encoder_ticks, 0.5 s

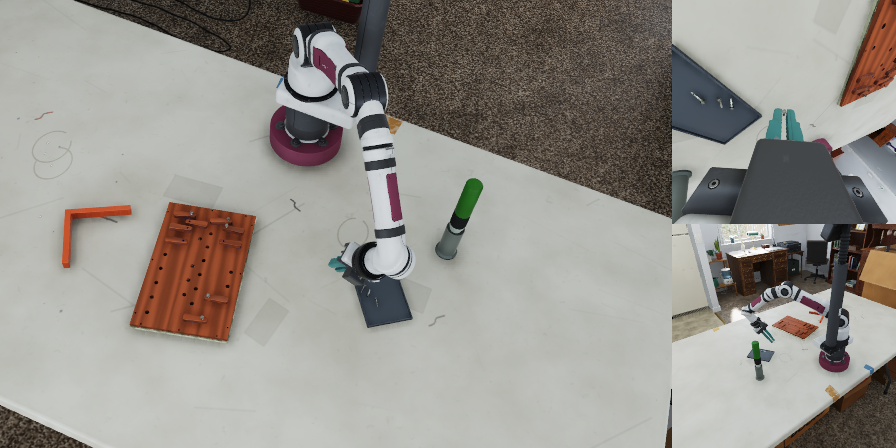R joints -38 59 69 -40 99 13, 331 206 60, -30 -44 -84, 5 -89 45, 6. Camera 1062 356 1255, -56 -13 -82, -37 92 11
1617,2724,2835,1592,3178,2194,6

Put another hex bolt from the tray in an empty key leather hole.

1717,2698,2878,1616,3170,2527,0
